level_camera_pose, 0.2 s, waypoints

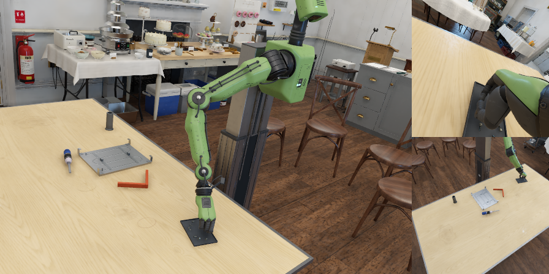R 137 885 1130, 3 100 2, 21 1 -98, 0, tips 18 40 106, 19 52 108, 6 45 65, -10 42 57. Base. Camera 1657, 6 40 91, 99 -15 0
R534721532503600502521501402000t500500500i500500500m500500500r500500500 B500500500

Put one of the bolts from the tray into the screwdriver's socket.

Rt500503498i501496497r500499501
